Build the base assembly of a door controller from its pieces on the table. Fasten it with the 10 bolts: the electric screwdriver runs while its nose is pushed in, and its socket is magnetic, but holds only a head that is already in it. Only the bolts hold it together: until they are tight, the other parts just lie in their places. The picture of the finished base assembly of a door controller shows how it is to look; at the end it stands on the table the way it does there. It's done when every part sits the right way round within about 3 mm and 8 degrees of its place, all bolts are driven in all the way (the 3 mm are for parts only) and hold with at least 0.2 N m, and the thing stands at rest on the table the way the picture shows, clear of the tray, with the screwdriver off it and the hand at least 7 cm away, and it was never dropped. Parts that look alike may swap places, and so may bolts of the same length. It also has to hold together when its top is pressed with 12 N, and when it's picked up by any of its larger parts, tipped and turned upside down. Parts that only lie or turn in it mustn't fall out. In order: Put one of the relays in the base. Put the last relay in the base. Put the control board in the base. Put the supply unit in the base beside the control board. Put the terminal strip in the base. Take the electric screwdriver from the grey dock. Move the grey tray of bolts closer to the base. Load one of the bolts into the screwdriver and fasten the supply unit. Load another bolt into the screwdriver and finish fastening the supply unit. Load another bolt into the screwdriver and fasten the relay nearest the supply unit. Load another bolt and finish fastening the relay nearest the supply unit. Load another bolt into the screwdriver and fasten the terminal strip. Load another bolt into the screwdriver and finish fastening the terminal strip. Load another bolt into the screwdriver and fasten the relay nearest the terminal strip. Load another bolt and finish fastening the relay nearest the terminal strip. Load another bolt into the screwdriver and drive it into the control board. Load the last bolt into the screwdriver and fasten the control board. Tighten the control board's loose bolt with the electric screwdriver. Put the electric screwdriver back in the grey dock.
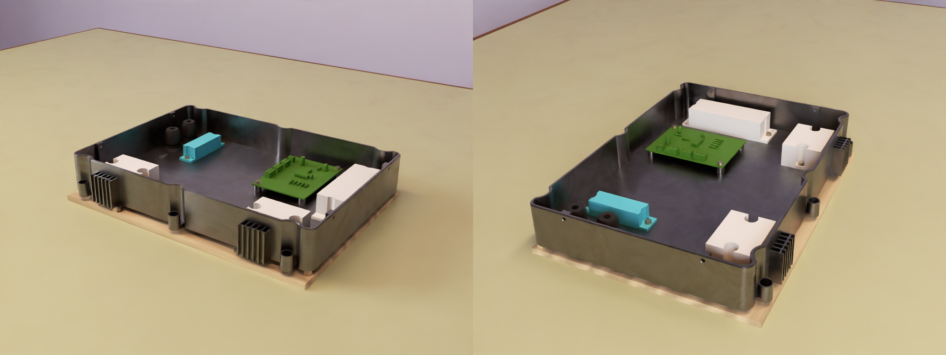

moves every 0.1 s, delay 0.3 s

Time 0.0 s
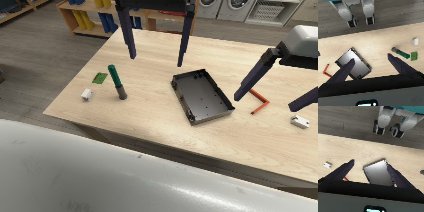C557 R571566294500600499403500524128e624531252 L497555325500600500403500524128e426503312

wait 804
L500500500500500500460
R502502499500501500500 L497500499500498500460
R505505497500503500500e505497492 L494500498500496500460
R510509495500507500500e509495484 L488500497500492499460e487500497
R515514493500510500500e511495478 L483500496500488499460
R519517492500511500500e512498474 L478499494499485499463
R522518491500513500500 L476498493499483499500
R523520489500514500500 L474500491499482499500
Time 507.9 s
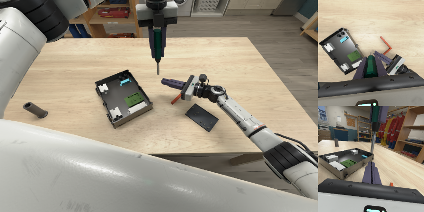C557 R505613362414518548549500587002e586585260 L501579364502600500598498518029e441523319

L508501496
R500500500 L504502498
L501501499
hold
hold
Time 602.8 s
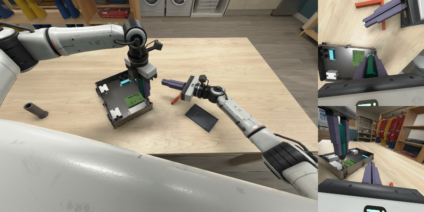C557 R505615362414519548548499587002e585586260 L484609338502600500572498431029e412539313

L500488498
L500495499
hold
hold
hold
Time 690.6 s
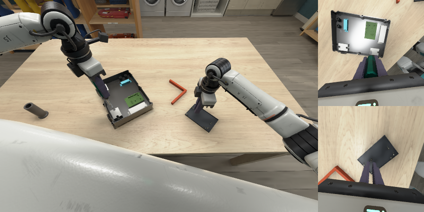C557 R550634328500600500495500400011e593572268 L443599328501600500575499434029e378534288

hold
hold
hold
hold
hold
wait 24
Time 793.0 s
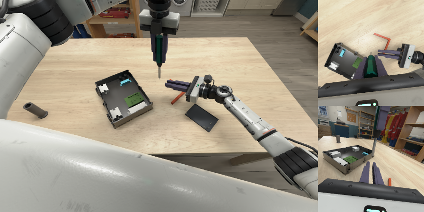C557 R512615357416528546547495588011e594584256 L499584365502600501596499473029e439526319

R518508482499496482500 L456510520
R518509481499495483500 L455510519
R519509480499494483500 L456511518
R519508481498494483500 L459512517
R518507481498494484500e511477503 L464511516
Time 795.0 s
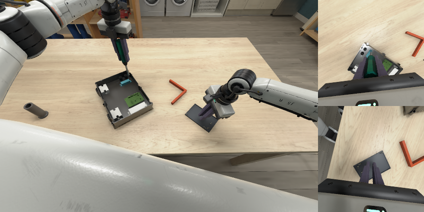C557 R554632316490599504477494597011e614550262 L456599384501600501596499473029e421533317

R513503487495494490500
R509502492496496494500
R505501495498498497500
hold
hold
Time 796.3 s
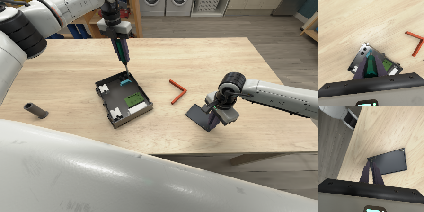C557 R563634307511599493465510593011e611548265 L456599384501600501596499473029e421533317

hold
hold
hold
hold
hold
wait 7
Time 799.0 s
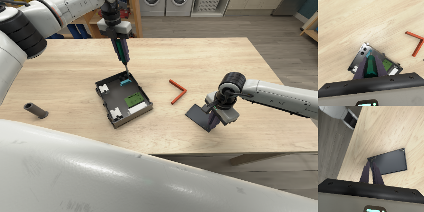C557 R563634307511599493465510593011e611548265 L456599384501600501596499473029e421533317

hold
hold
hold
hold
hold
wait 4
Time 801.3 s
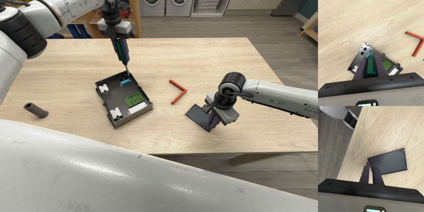C557 R563634307511599493465510593011e611548265 L456599384501600501596499473029e421533317

hold
hold
hold
hold
hold
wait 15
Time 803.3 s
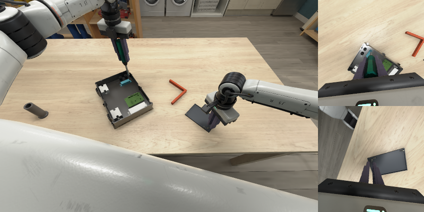C557 R563634307511599493465510593011e611548265 L456599384501600501596499473029e421533317

hold
hold
hold
hold
hold
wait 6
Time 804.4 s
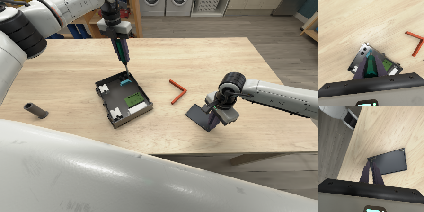C557 R563634307511599493465510593011e611548265 L456599384501600501596499473029e421533317

hold
hold
hold
hold
hold
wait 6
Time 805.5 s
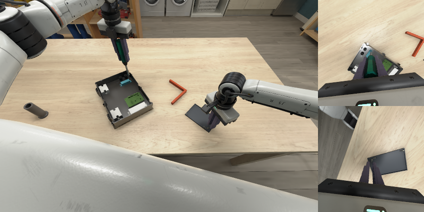C557 R563634307511599493465510593011e611548265 L456599384501600501596499473029e421533317

hold
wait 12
L500500500
R500502500 L500504500
R499505499 L501510501
R498508499 L501517501
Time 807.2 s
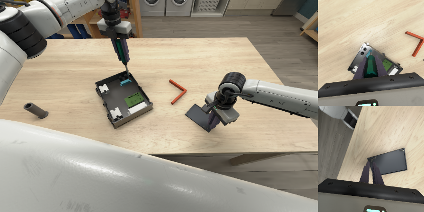C557 R563634307511599493465510593011e611548265 L456599384501600501596499473029e421533317

R498509500 L500520500
R499509499499501499500 L499515500
R499508499 L500508500
R499505500500500500500 L501504500
R500503500501500501496 L501502500
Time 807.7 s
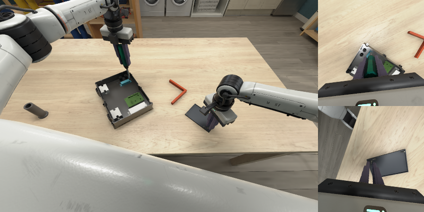C557 R562637307511599493465511593011e610550266 L456607385501600501596499473029e422537317

L499501500
R500500500500500500496 L497501500
L498501498
R499500500500500500497 L501501498
hold
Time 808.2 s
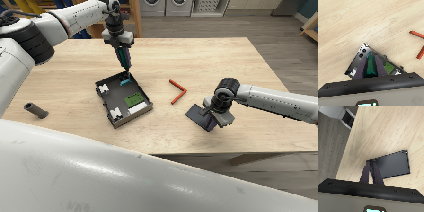C557 R562640307511599493466511594011e610551266 L456609385502600501596499473029e422537317

R500500500 L501499501
R500500500500500500497 L499498500
L499498499
L500499499
L502500499
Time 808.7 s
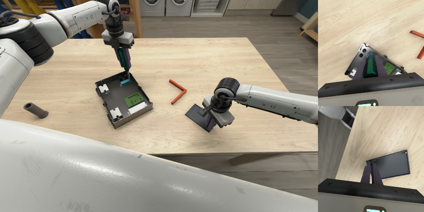C557 R562640307511599493466511593006e610551266 L456609385501600501596499473029e422538317

L501500500
L500500500499500500500
L499500500
hold
hold
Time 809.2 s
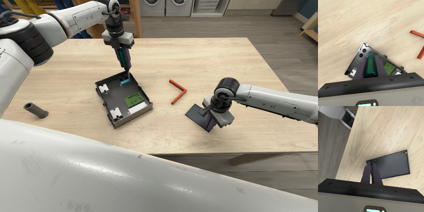C557 R562640307511599493466511593006e610551266 L456610385501600501596499473029e422538317

hold
hold
hold
hold
hold
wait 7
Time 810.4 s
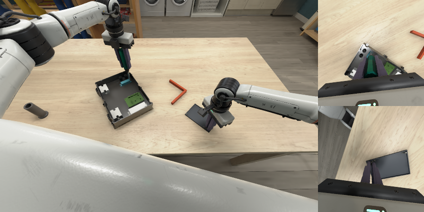C557 R562640307511599493466511593006e610551266 L456610385502600500596499473029e422538317

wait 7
L500500499
R500499499 L500501499
R500499500 L500503500
R499499502 L500505500
R497499505 L500506499
R496499507 L500506499
R495499509
R495500509 L500505500
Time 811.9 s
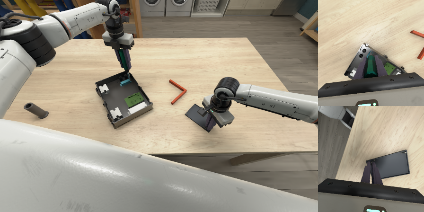C557 R561639308511599493466511593006e609551267 L456611385501600501596499473029e422539317

R495501508
R497501505500500500505
R499501503 L500505500
hold
hold
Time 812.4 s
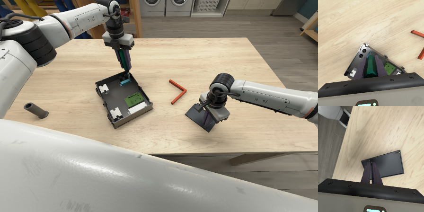C557 R559639312511599492466511594006e606551270 L456611385502600500596499473029e423539317

hold
hold
L500505499
hold
R500500501501500501500
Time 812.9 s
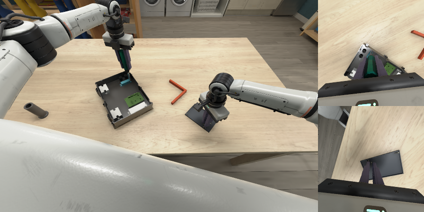C557 R559639312511599493466511594011e606551270 L456611385502600500596499473029e423539317

R501500501502499503500
R501500501503499505500
R502501501503500506500
R502501501503500506500
R502502501502500505500
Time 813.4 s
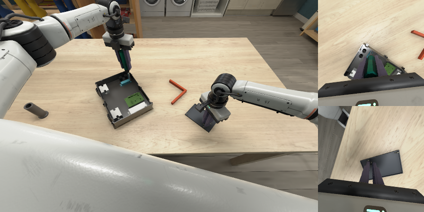C557 R559639312507600496465507593011e608551267 L456612385502600500596499473029e423539317

R501502501501500503500
R500502501
hold
hold
R500501500500500500496
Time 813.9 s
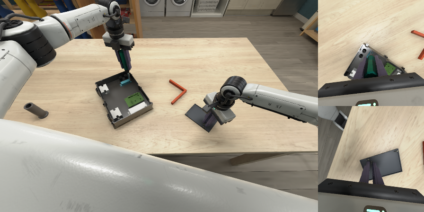C557 R560640313500600499465501594011e612552263 L456612385501600500596499473029e423539317

hold
hold
hold
R500500500500500500497
R500500500500500500497 L500504500
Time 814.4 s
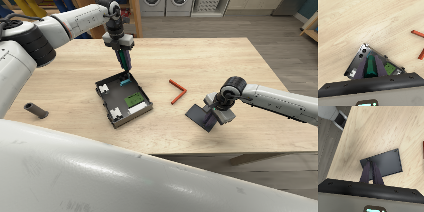C557 R560640313500600499465501594008e612552263 L456612385501600500596499473029e423539317

hold
R500500501
L500504499
hold
hold
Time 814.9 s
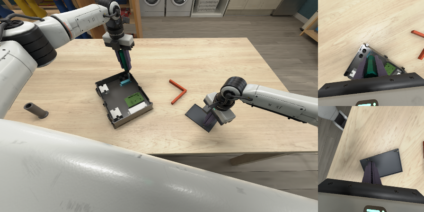C557 R560640313500600499465501594002e612552263 L456612385502600500596499473029e423539317

L500505499
hold
hold
hold
hold
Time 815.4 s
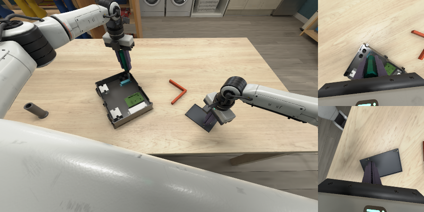C557 R560640313500600499465501594002e612552263 L456612385501600501596499473029e422539317

hold
hold
hold
hold
hold
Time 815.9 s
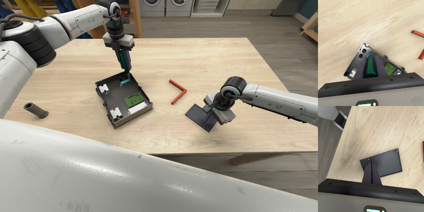C557 R560640313500600499465501594002e612552263 L456612385501600501596499473029e422539317

L500505500
hold
hold
hold
hold
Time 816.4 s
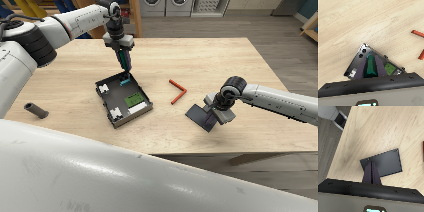C557 R560640313500600499465501594002e612552263 L456612385502600500596499473029e423539317

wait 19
R500499500 L500504499
R500496500 L500502499
R499492501501501501500 L500498500
R496488504501502503500 L500492500
R492487508502503505500 L500483499
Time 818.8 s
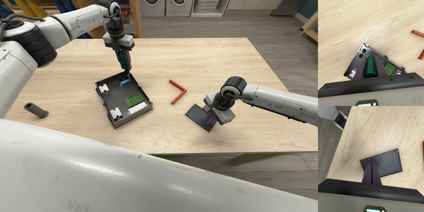C557 R560640313500600499465501594002e612552263 L456612385501600501596499473029e423539317

R488488511503505508500 L499470498
R484490513504507510500 L499468497
R480493517505508512500e503501496 L499475496
R478495519506509514500 L499484496
R478494520506509514500
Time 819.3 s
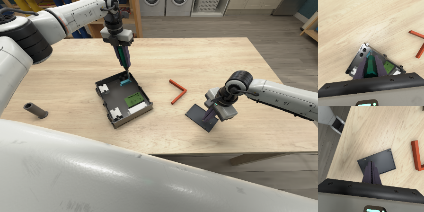C557 R556633317490599503471494596002e614551262 L456603384501600500596499473029e421534317

R478494519505509515500
R478494519505509515500
R478494519505509515500 L500499500
R479493518504508515500
R479492518503508515500
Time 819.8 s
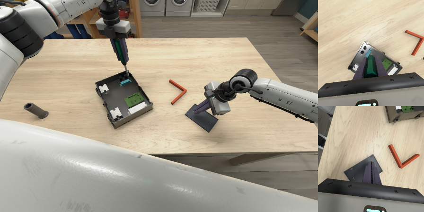C557 R544630327466593516491480598002e614555259 L455598383501600500596499473029e420533316

R479492519503508516500
R479493518503507516500
R480494518503507516500
R479493518502507516500
R479492518501507516500
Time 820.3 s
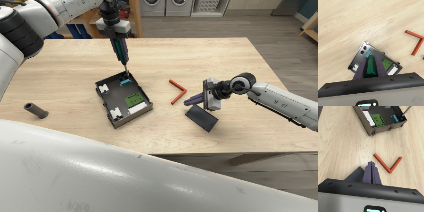C557 R532626337445578528513475596002e612562258 L455598383501600500596499473029e420533316

R480492518501506516500
R480492518501506517500
R480492518501506517500
R480492517501505516500
R481492517501504516500
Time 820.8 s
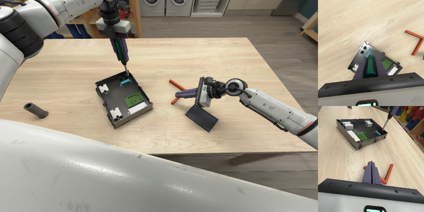C557 R521622348428558538532480592002e606572258 L455598383501600500596499473029e420532316

R481492517500504517500
R482492516500504517500
R483492515500504515500
R486493512500503512500
R491495508500502508500
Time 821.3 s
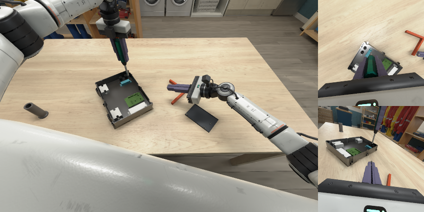C557 R510617357417532544544492589002e592583258 L455598383501600500596499473029e420533316

R495497504500501504500
R498499501
hold
hold
hold
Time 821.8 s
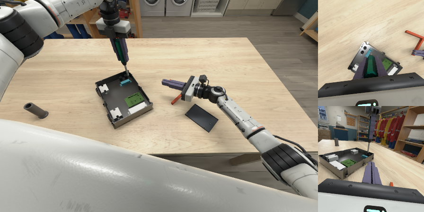C557 R505614362414518548548500588002e584587260 L455598383501600500596499473029e420533316

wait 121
L502498499
L507496497
L515493494
L523490490
L531487486
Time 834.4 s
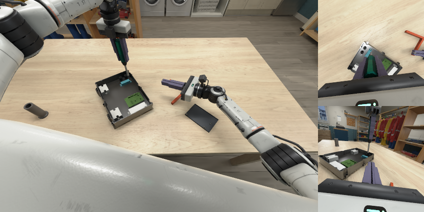C557 R505614362414519548548499587002e584587259 L457597383501600500596499473029e420532316

L537484484
L541483483
L542483482
L541483482
L540482483
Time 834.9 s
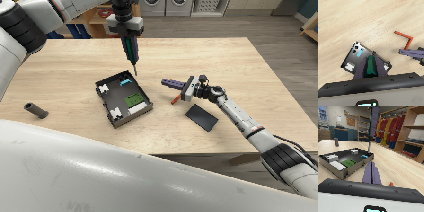C557 R505614362414519548548499587002e584587260 L474590375501600500596499473029e425530318

L540482484
L539484483
L536488484
L528492487
L519496491
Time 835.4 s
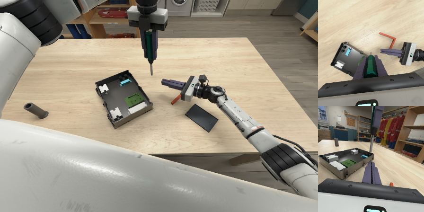C557 R505614362414519548548499587002e584587260 L496582366501600500596499473029e437525319

L510500496
L504501498
L501501499
L500500500
hold
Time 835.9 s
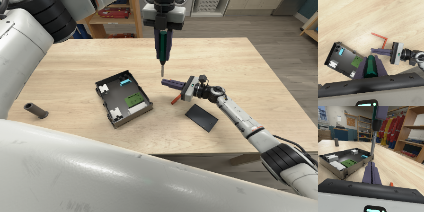C557 R505614362414519548548499587002e584587260 L506580361501600500596499473029e444524319

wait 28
L500500500500501500500
L500503500501505500500
L500507501501509500500
L500511502500513500500
L500511502500513500500
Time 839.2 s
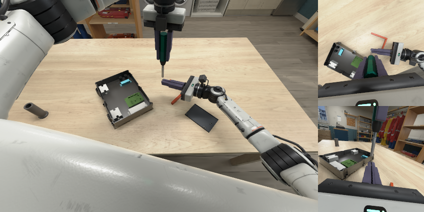C557 R505614362414519548548499587002e584587260 L506581361501600500595499469029e443525319

L501507500500508500500
R500499500 L500503500500505500500
L500501500500505500500
L500501500500506500500
L500500500500506500500
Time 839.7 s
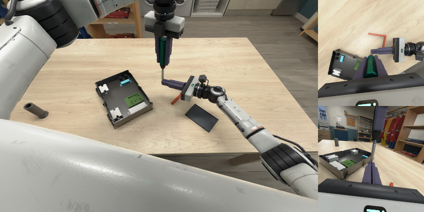C557 R505614362414519548548499587002e584587260 L506586362502600500588499453029e443527319

R500499500500500501500 L500500499500506500500
L501500500500507500500
L501500500500507500500
L500499500500506500500
L500499500500506500500
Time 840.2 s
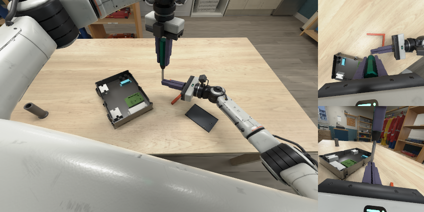C557 R505614362414518548548500587002e584587260 L506586362502600501582499442029e443527319

L500499500500506500500
L500500500500506500500
L500499500500506500500
L500499500500505500500
L500499500500500500500
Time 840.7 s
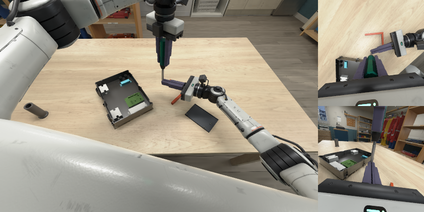C557 R505614362414518548548500587001e584587260 L506586362501600500574499433029e444527319

L500500500500496500500
hold
hold
hold
hold
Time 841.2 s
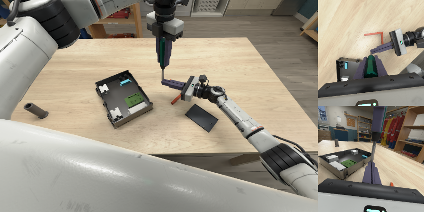C557 R505614362414518548548500587001e584587260 L506587362501600500574499433029e444528319

hold
hold
hold
hold
hold
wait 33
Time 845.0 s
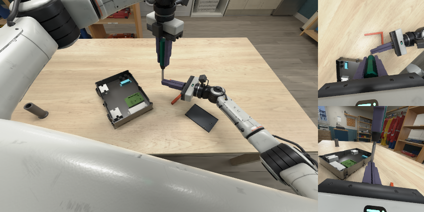C557 R505614362414518548548500587001e584587260 L506587362501600500574499433029e444528319

R500500500500500500514
R500500500500500500510
L500499499
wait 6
R501500499
R503499499 L500498500
